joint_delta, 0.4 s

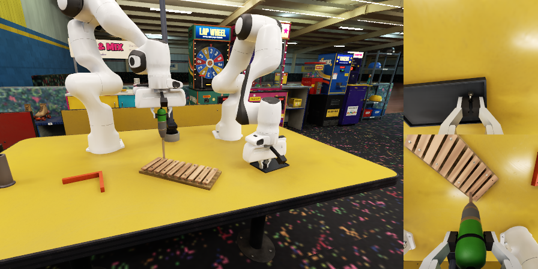R joints 35 -19 11 156 6 43 41, 332 -87 226, 0 0 -100, 1 -100 0, 36. L joints -9 25 10 146 -23 11 -152, 495 318 17, 0 0 -100, 8 -100 0, 4. Camera 1155 -174 401, -91 29 -30, 30 95 1

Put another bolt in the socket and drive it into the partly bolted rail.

R500500500499501502500464 L498506501491500503498503
